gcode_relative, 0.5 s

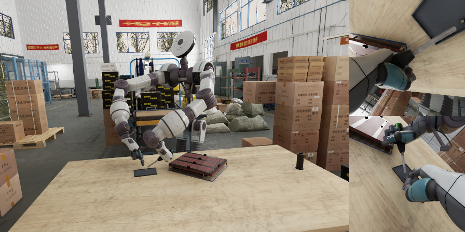R 699 24 43, 0 0 -100, 26 97 0, 0, tips 44 95 117, 40 136 149, 8 50 80. L 549 207 94, -88 -39 -25, 8 -66 75, 0, tips 48 -77 128, 30 -51 82, 7 -50 81. Base. Camera 1662 1114 630, -78 -59 -19, -60 80 -3

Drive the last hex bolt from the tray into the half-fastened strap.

T2 G91 G1 X-0.4 Y45.9 Z16.7 A-0.1 B-13.5 C-14.1 S0.0
